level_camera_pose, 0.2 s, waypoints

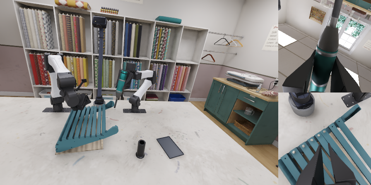R -295 402 749, 37 77 52, 93 -30 -21, 16. L -86 259 683, -18 -8 -98, 97 16 -19, 37. Camera 556, 4 37 93, 99 -11 0
R426600437537577552593470479016 L478565421482492402597516481037

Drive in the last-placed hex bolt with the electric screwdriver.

R427601440532581549594468492016 L479565421482492402597516481027
